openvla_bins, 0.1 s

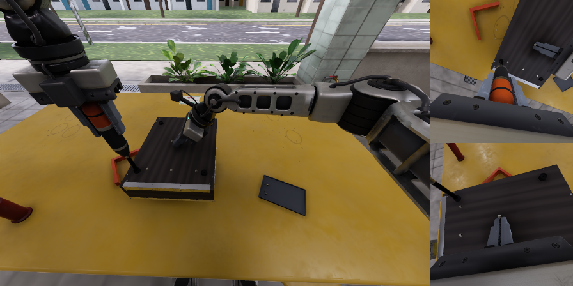R -123 -2 469, -64 52 56, 4 -71 71, 2. L -222 -30 298, 0 70 71, 99 -12 11, 34. Base. Head 0 45. Camera 485, 0 -71 -71

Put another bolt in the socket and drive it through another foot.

128 128 128 128 128 128 1 128 129 129 128 128 128 55 128 128 128 128 128
